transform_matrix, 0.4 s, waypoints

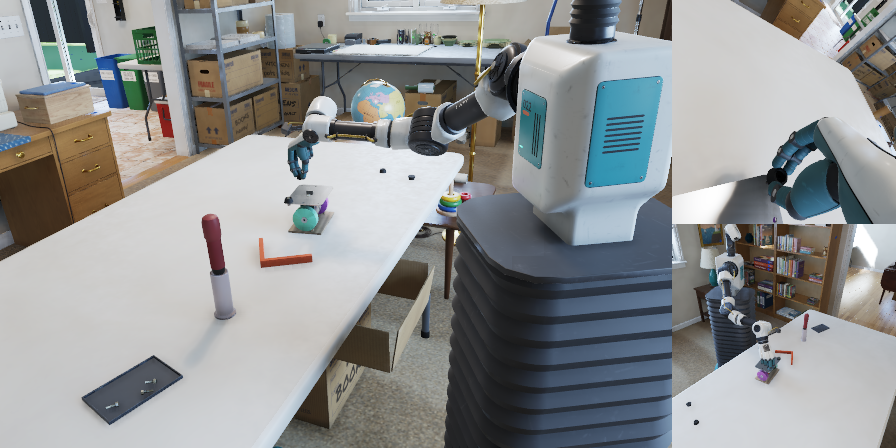R 426 -732 132, 0 0 -100, 50 -87 0, 14, tips 16 34 124, 23 62 125, 6 63 125, -10 43 56, -22 42 51. Base. Camera 459 792 682, -8 -90 -43, -99 10 -4
matrix: 0.867 0.499 -0.001 0.426 0.499 -0.867 0.001 -0.732 0.000 -0.001 -1.000 0.132; gripper: 0.014; thumb: 0.016 0.034 0.124; index: 0.023 0.062 0.125; middle: 0.006 0.063 0.125; ring: -0.010 0.043 0.056; little: -0.022 0.042 0.051
base: 0.000 0.000 0.000

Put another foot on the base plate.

matrix: 0.867 0.498 0.003 0.425 0.498 -0.867 -0.003 -0.732 0.001 0.004 -1.000 0.113; gripper: 0.001; thumb: 0.016 0.041 0.122; index: 0.023 0.060 0.124; middle: 0.006 0.059 0.124; little: -0.021 0.041 0.051
base: 0.000 0.000 -0.001
